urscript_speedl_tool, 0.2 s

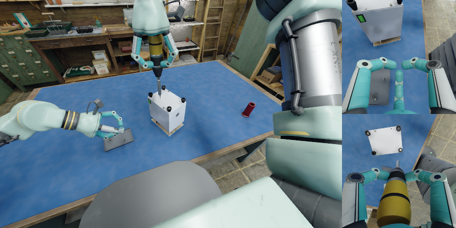R -45 164 359, 3 100 3, 12 3 -99, 30, tips 0 -30 134, 20 10 133, -15 9 131. L -201 396 290, 70 65 30, 66 -42 -63, 13, tips 0 15 133, 13 -8 133, -13 -7 133. Base. Head -19 47. Camera 570, 0 73 68, 100 0 0

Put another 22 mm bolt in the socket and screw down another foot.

speedl(in_tool([0.185, -0.122, 0.051, 0.03, 0.00, 0.06]), a=5) # right
rq_move(227) # right
set_thumb([0.000, 0.000, 0.000]) # right
set_index([0.000, 0.000, 0.000]) # right
set_middle([0.000, 0.000, 0.000]) # right
speedl(in_tool([-0.064, -0.136, 0.062, 0.71, -1.03, -0.15]), a=5) # left
rq_move(231) # left
set_thumb([0.000, 0.000, 0.000]) # left
set_index([0.000, 0.000, 0.000]) # left
set_middle([0.000, 0.000, 0.000]) # left
set_base([0.000, 0.000, 0.00])
set_head([0.00, 0.00])
